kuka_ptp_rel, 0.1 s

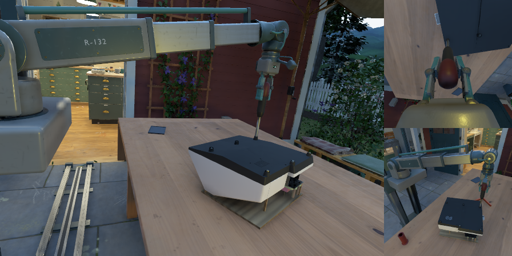R joints -10 101 166 166 0 -101 -96, 814 135 1077, 0 -1 -100, -96 -28 0, 33. Torso joints 668. Base. Camera 261 -583 1163, 35 90 -26, 94 -33 10

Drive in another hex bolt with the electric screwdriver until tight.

PTP_REL {A1 0.00, A2 0.36, A3 0.9, A4 0.8, A5 0.00, A6 -0.34, A7 0.00}
GRIP(15.4)
